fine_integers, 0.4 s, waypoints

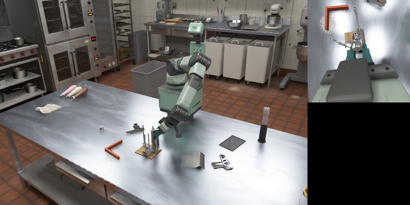R 462 124 131, 1 -64 -77, -100 -1 0, 24. Camera 1507 891 947, -72 -54 -43, -59 81 -4
46203,12401,13127,18332,-18101,6604,2375

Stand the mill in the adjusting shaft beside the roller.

46197,12268,13121,18337,-18089,6537,0
